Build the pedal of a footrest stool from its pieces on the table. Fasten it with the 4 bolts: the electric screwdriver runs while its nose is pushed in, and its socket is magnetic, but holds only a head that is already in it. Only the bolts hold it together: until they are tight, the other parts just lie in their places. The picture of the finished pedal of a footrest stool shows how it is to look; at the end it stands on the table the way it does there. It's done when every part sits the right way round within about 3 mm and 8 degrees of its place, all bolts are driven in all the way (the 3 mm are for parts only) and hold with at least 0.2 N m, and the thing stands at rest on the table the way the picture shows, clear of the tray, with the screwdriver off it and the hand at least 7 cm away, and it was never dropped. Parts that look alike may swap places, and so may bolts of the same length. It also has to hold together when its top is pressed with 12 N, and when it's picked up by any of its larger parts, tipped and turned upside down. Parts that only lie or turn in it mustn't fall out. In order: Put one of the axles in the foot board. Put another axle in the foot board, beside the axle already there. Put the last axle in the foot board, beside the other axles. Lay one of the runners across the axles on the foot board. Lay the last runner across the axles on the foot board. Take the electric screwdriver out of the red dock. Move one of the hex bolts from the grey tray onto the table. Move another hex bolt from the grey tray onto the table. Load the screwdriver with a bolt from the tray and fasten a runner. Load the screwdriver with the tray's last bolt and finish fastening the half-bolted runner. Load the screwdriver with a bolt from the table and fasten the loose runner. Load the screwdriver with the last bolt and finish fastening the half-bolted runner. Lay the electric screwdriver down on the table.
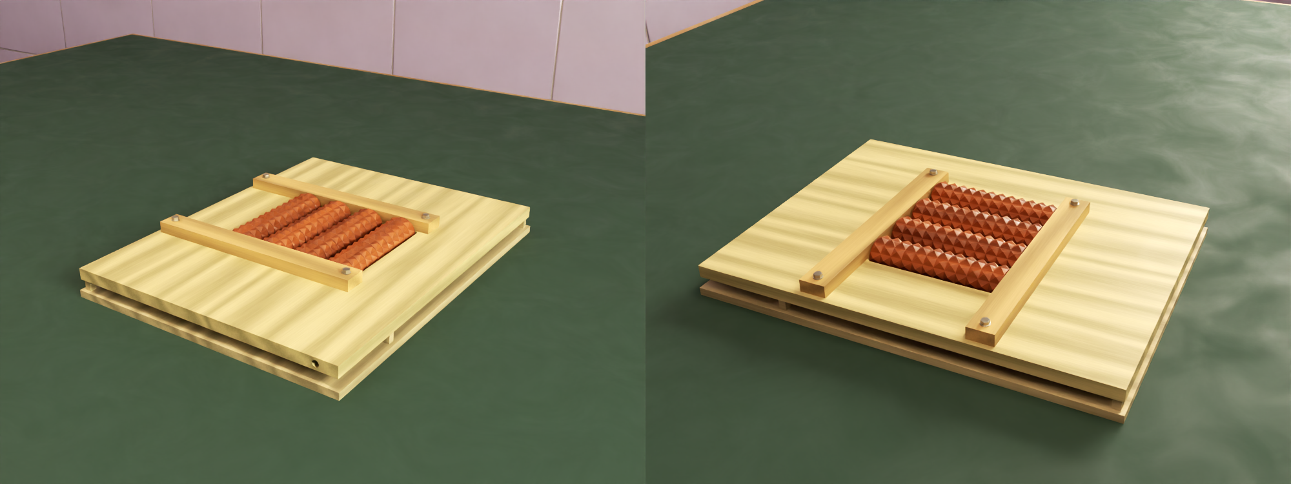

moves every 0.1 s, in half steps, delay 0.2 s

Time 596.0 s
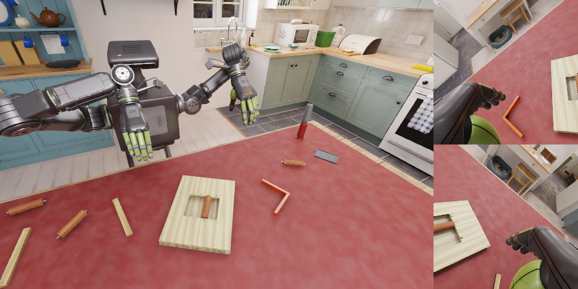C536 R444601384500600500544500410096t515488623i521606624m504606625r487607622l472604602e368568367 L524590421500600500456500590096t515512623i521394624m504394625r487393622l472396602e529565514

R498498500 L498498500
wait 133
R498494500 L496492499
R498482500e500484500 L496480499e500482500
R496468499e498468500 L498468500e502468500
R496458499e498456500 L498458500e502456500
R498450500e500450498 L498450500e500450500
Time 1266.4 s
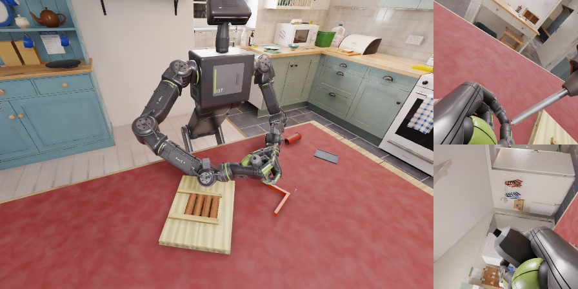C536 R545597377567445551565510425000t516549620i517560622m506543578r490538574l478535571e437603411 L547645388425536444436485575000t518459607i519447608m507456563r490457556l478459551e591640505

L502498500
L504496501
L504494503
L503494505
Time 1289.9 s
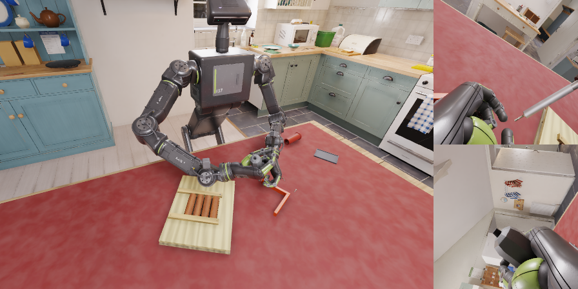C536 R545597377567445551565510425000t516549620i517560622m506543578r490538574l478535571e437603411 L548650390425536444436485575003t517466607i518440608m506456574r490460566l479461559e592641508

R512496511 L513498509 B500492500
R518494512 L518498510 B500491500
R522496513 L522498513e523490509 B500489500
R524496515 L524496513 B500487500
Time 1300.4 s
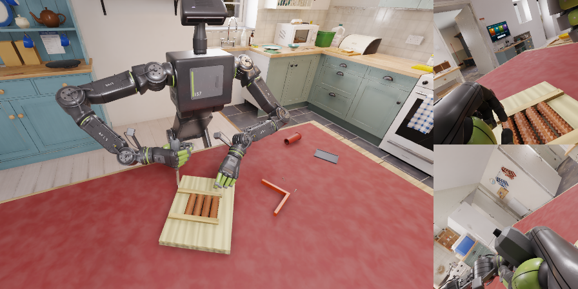C536 R478612402576498565565495424000t516549620i517560622m506543578r490538574l478535571e371581424 L502648382461586467516542589003t517466607i518440608m506456574r490460566l479461559e581619473

R501496504t501509497 L484496501496508489500
L494496501
Ri501494498
hold
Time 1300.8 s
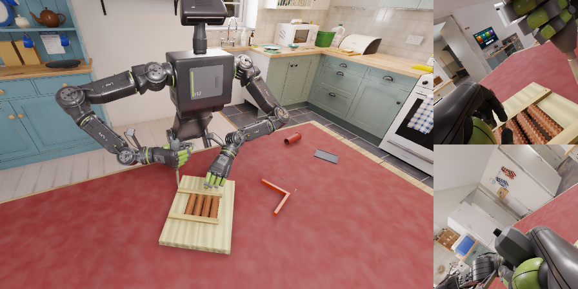C536 R478612402576498565565495424000t516549620i517560623m506543578r490538574l478535570e371581424 L496648382469589467529542586003t517466607i518440608m506456574r490460566l479461559e578616467

hold
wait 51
R504498503
R510502502
R510506502
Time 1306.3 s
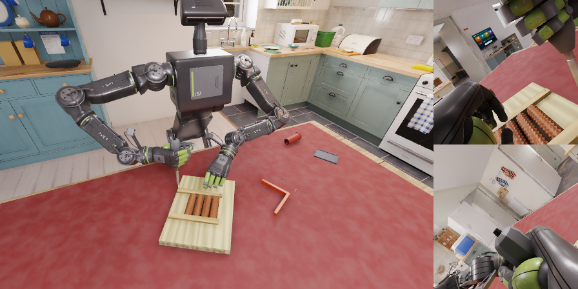C536 R478612402576498565565495424000t516549621i517560623m506543578r490538574l478535570e371581424 L496648382469589467530542586003t517466607i518440608m506456574r490460566l479461559e578616467

R504506503
R499506504
R499504506
R501504504
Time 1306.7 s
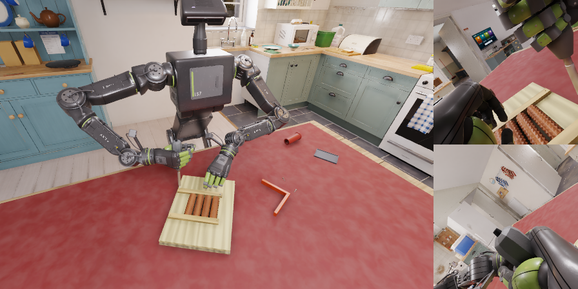C536 R479614402576498565565495424000t516549621i517560623m506543578r490538574l478535570e372582423 L496648382469589467530542586003t517466607i518440608m506456574r490460566l479461559e578616467

R500502502
hold
R500500502
hold
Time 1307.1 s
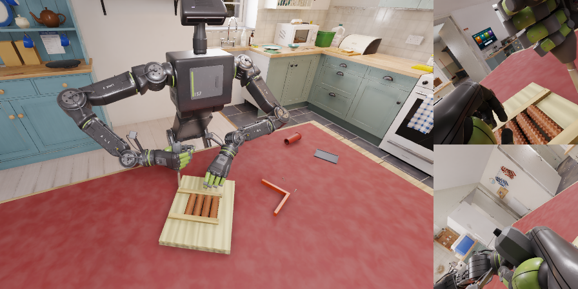C536 R479615402576498565565495424000t516549621i517560623m506543578r490538574l478535570e372583423 L496648382469589467530542586003t517466607i518440608m506456574r490460566l479461559e578616467

R502500502
hold
R500500502
hold
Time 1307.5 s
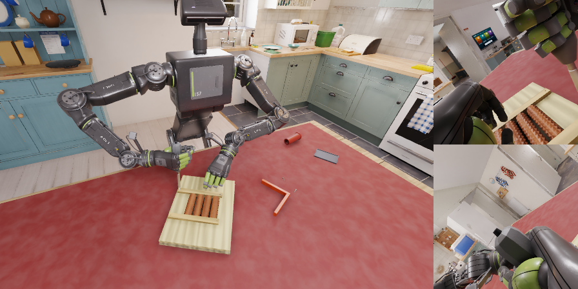C536 R479616402576498565565495424000t516549621i517560623m506543578r490538574l478535570e372583423 L496648382469589467530542586003t517466607i518440608m506456574r490460566l479461559e578616467

R500502502
hold
hold
hold
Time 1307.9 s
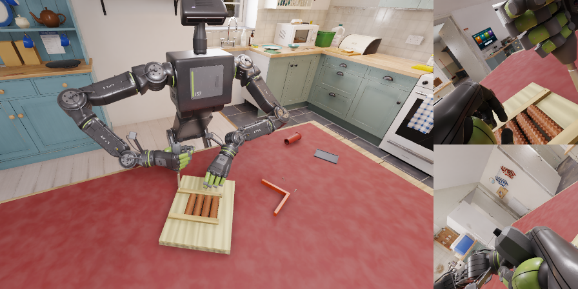C536 R479616402576498565565495424000t516549621i517560623m506543578r490538574l478535571e372583423 L496648382469589467530542586003t517466607i518440608m506456574r490460566l479461559e578616467

hold
hold
hold
hold
hold
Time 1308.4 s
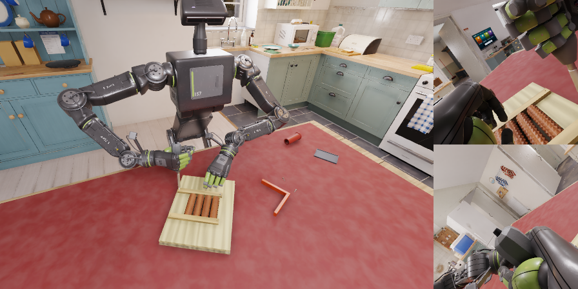C536 R479616402576498566565495425000t516549621i517560623m506543578r490538574l478535571e372583423 L496648382469589467530542586003t517466607i518440608m506456574r490460566l479461559e578616467

hold
hold
hold
hold
hold
